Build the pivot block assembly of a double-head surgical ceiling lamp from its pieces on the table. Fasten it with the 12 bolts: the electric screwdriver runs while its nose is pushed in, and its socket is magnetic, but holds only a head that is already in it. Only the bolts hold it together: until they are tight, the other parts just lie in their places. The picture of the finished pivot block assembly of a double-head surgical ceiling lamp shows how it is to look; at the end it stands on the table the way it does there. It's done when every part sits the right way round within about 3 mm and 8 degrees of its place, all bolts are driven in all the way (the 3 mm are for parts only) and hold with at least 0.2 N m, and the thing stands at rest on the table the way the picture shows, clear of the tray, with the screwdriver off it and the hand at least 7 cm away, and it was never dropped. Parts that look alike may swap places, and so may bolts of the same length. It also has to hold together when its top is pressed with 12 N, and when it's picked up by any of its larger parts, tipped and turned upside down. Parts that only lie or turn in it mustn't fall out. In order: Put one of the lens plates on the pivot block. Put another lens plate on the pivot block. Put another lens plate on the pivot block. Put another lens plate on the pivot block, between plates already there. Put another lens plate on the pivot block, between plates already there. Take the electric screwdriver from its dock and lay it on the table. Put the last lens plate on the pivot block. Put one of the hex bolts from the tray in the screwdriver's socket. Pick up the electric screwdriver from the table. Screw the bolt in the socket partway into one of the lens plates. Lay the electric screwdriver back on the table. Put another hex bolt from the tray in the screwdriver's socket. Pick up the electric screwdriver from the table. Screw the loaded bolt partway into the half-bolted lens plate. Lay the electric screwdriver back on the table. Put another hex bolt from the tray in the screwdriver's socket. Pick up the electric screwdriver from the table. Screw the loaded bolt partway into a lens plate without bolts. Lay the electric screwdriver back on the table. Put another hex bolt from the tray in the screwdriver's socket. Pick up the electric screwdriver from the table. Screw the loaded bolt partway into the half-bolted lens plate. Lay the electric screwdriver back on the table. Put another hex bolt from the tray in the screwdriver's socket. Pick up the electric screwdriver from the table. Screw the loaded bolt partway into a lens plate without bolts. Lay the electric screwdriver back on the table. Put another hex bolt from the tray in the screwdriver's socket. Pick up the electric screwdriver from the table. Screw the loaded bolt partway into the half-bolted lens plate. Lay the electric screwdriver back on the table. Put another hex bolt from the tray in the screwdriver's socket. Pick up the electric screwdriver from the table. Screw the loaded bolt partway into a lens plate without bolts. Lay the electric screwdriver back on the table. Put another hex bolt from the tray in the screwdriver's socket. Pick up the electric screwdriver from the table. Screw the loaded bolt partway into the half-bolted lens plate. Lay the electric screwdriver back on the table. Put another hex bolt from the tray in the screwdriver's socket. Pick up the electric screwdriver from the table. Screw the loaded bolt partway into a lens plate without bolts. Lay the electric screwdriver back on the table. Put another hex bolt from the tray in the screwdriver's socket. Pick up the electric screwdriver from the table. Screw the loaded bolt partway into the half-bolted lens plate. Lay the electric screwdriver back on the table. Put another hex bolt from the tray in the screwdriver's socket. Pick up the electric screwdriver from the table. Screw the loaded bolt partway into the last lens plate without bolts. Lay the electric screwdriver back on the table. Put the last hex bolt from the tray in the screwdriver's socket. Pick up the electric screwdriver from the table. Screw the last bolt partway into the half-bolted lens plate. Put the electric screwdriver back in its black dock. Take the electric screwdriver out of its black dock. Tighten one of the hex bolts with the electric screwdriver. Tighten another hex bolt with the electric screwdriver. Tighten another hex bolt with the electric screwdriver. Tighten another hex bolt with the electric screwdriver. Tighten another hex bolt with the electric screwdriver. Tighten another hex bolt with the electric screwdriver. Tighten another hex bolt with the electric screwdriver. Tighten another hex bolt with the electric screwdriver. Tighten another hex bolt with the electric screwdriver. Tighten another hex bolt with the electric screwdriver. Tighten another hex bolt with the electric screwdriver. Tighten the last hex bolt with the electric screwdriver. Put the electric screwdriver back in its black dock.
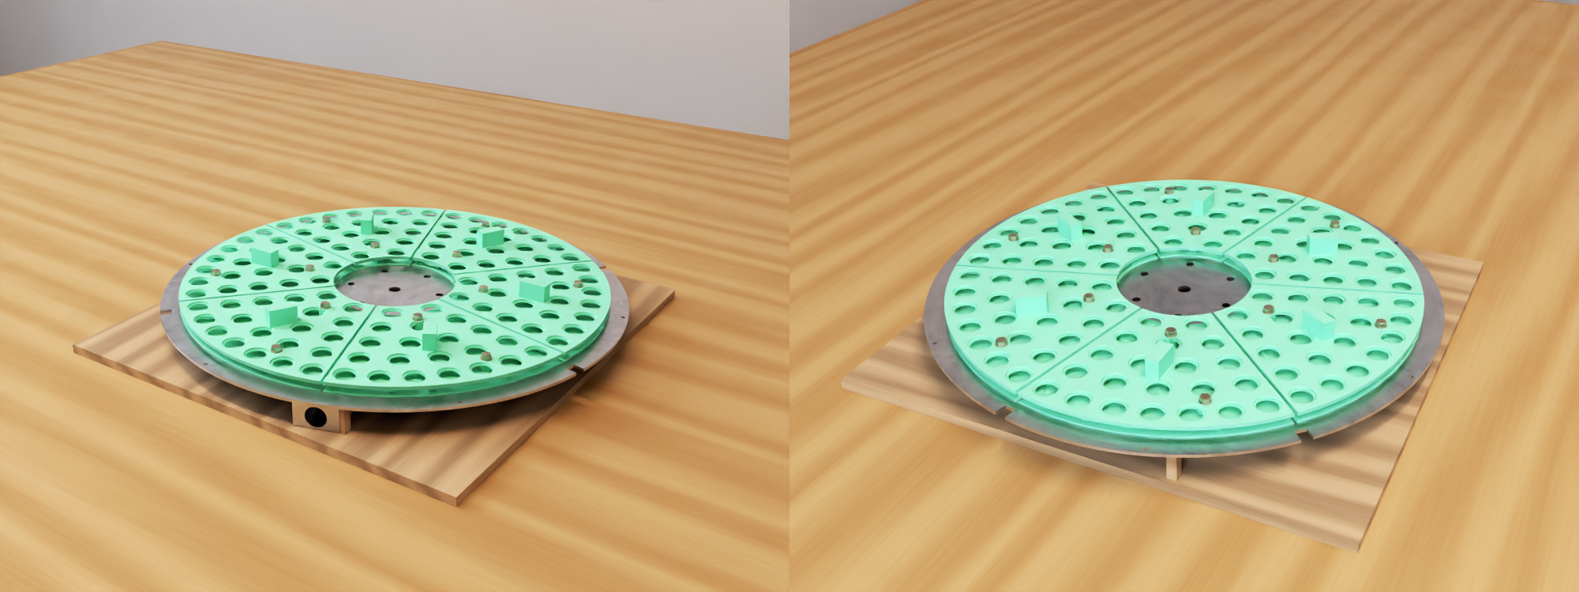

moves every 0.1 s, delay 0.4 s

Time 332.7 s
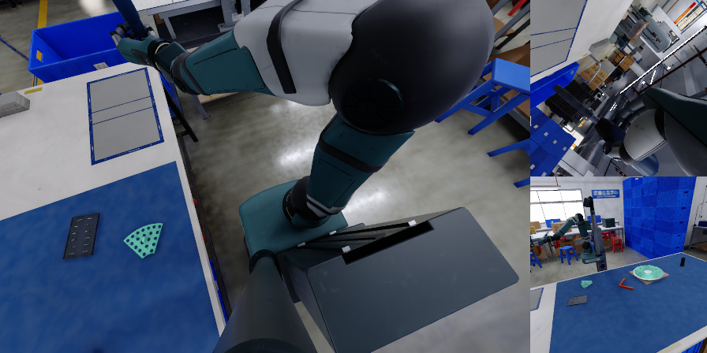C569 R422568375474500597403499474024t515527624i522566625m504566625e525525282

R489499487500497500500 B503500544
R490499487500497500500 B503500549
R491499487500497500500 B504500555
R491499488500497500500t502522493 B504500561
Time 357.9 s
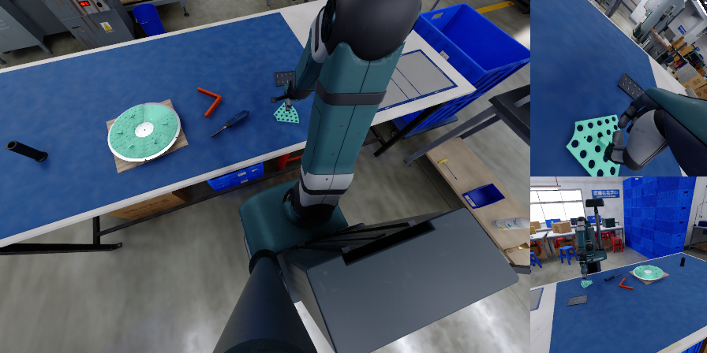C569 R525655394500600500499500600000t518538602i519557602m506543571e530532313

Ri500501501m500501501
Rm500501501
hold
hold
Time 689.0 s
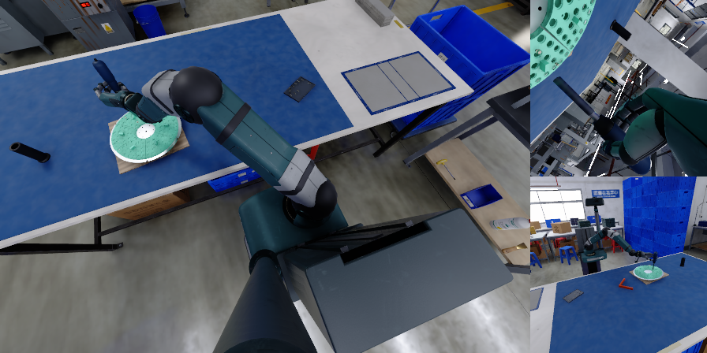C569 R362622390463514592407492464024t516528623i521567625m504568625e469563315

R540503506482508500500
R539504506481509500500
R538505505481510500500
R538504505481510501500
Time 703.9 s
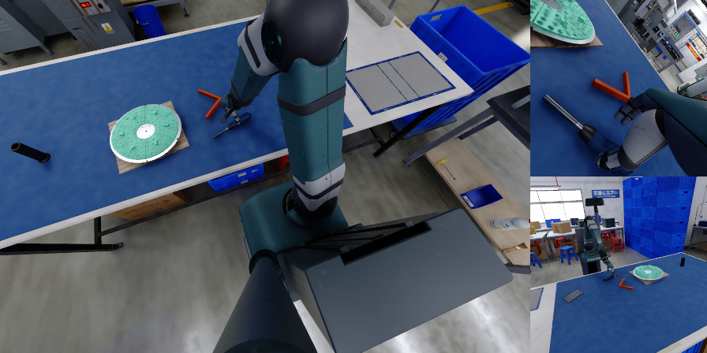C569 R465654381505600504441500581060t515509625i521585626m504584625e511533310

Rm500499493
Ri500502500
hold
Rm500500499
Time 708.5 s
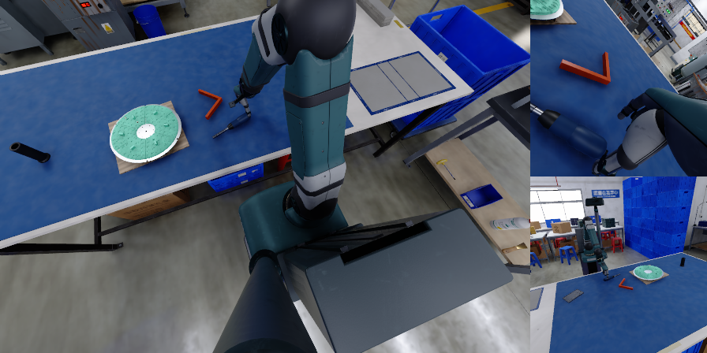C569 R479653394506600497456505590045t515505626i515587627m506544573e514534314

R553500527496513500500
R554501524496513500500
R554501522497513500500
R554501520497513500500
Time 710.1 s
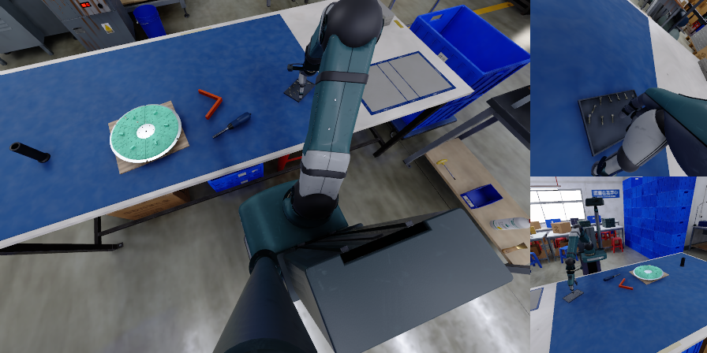C569 R544661424497597477512523597054t515500625i515594625m506544575e537549338

R494498497500499500500
R495497498
R497491499501500500500
R500484500502502501500
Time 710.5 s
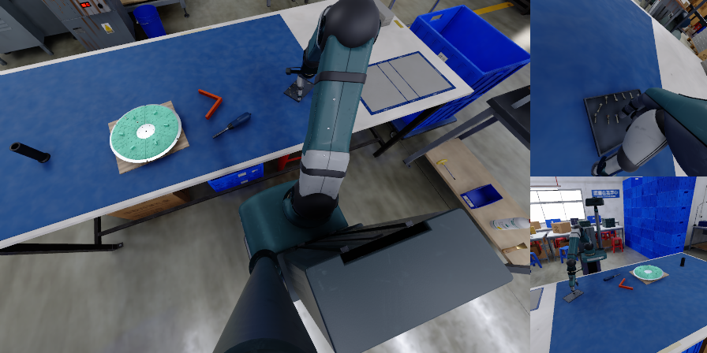C569 R542663423498597477510523597054t515500625i515594625m506544575e537550339

R503487502508509503500
R506498504514516506500t500503500i500496500
R508506506517519508500t500507496i500489490
R509509506517518509500t500511489i500488487
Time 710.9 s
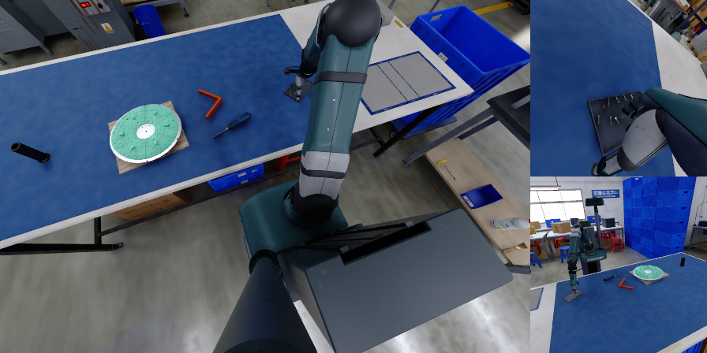C569 R540661422498598478510522597054t515500625i515594625m506544575e536548337

R509510506512513507500t500513483i500489483
R507509506507507504500i501490490
R505506505t501511491i502490495
R503502502501501500500t501511497i501490499
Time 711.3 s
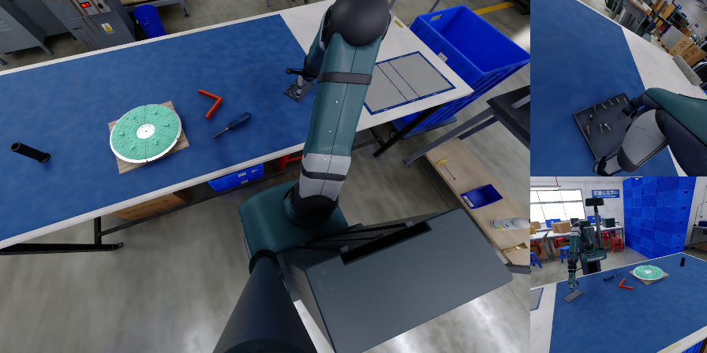C569 R542660425486599499530505595044t516505623i515585621m506544575e537545334

Rt501510499i501488500
R500500500t501509499i501488500
Ri501495500
Rt501504500i501495500
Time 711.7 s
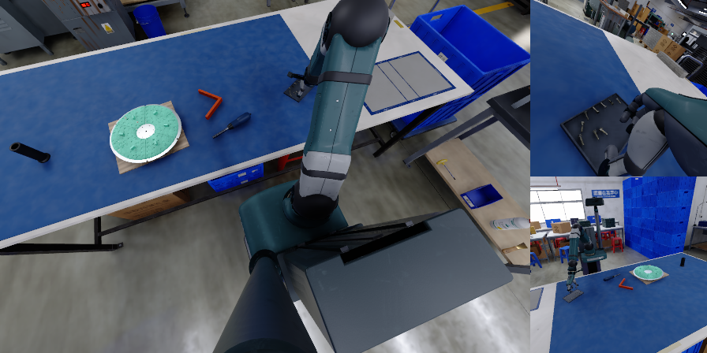C569 R544663428482598510539498592025t516518607i517573608m506544575e538547336

Rt500506500
Rt499498500i500496499m500500499
Rt500503497i501492496m500500497
Rt501508495i502488493
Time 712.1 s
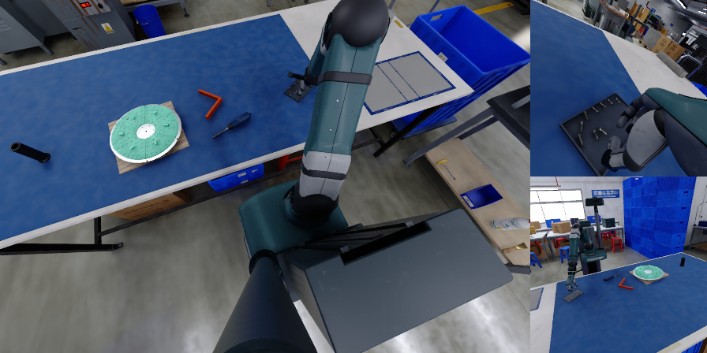C569 R544663428482598510539498592009t517529606i518562608m506544575e538547336

Rt502512494i503488493m500500497
Rt501509497i501494497m500500497
Rt499497503i498510505m500500502
Rt499497503
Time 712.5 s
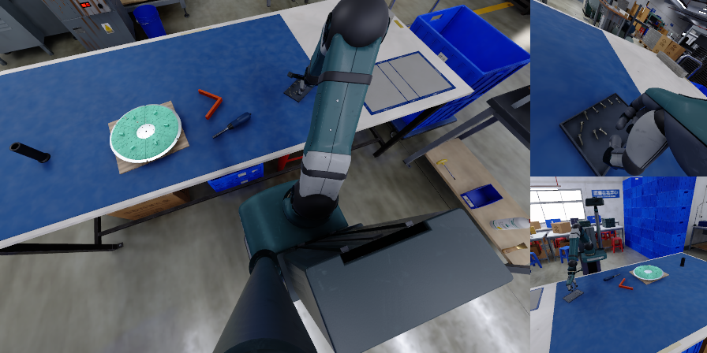C569 R544663428482598510539498592003t517532605i519556606m506544573e538547336

R498504502t499496503m500499503
R496510507500499500500t500498502m500500502
R495515509
R496516506500499500500
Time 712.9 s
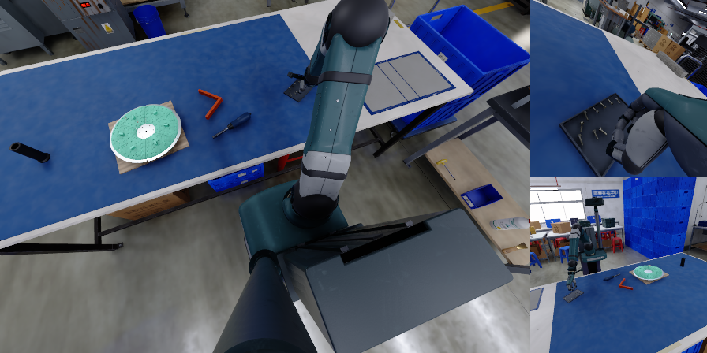C569 R544663428482598510539498592000t518538604i519554605m506543571e538547336

R497513503
R498510501
R499506500
R500503500
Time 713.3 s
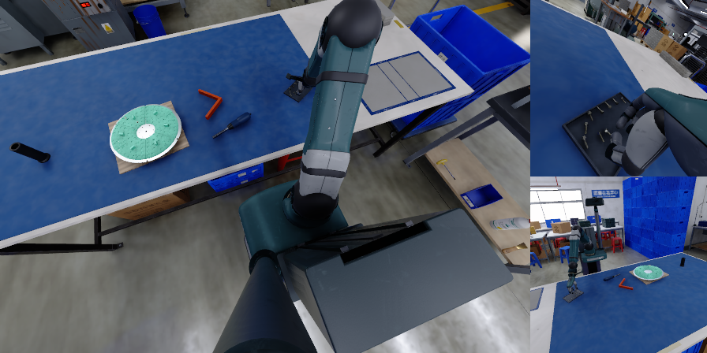C569 R543668430481598509538498592002t517535606i518560608m506543574e538550339

hold
hold
Rt500499501
Ri500499500
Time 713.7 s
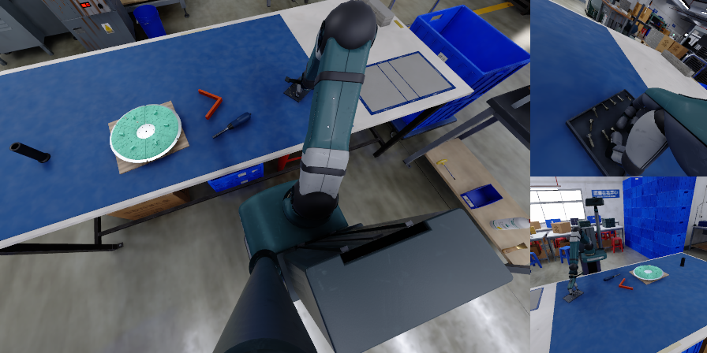C569 R542671431481598510538498593001t518535606i518560608m506543574e538553342

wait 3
Rt500502500i500497499m500500499
Rt500504499i501496498m500500497
hold
Rt500503499m500500497
R500500500i500499500m500500497
Rt500501500i500499500m500500497
Rt500501500i500499500m500500497
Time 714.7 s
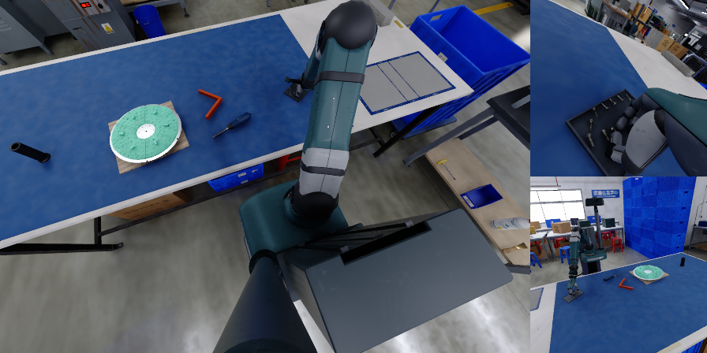C569 R543671431481598510538498593000t518536605i519557607m506543573e538553342

Rt500502500i500498500m500500497
Rm500500497
Rt499497502i499503502m500500505
Rt500499501i500501501m500500508
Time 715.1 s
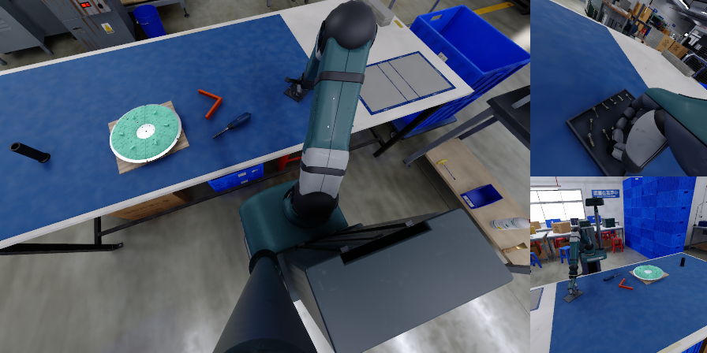C569 R543671431481598510538498593000t518539605i519555606m507543569e538553342

R500501500t500501500i500498500m500500505
Rt501503499i501496499m500501498
Rt500503499m500500497
Rt500503499m500500497
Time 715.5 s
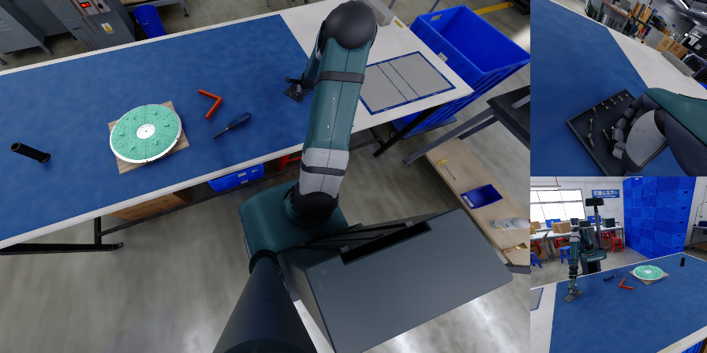C569 R543671431481598510538498593000t518540605i519554607m507543567e538553342

Ri500498499m500500497
Ri500497499
Rm500500497
Rm500500497
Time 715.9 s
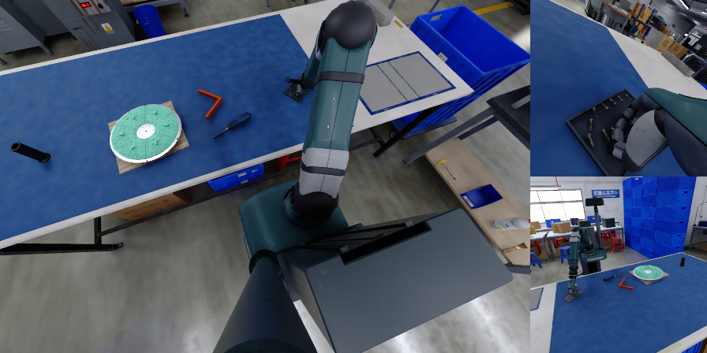C569 R543671431481598510538498593000t518540605i519553607m507544570e538553342

Rm500500497
R500499500
R499496500m500501498
R499494500t500503499
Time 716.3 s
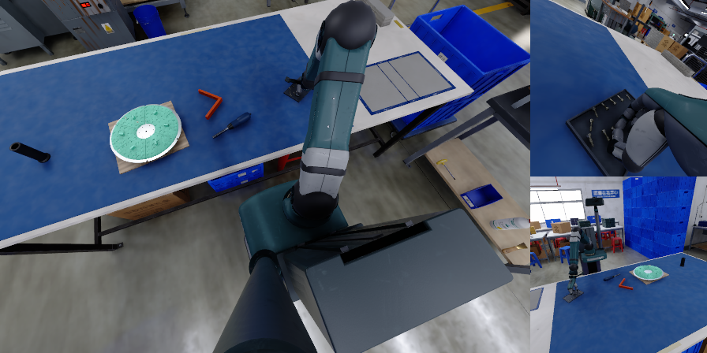C569 R543671431481598510538498593000t518540605i519553607m507544567e538553342

R500493500
hold
Rt501504498i501497498
hold
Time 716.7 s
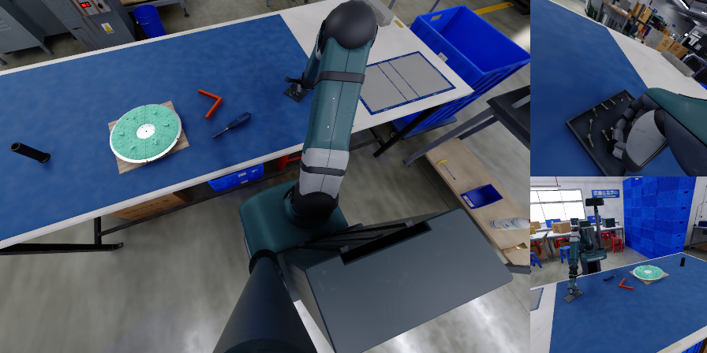C569 R542670431481598510538498593000t518540605i519553607m507544564e538553341

R500499500
hold
hold
hold
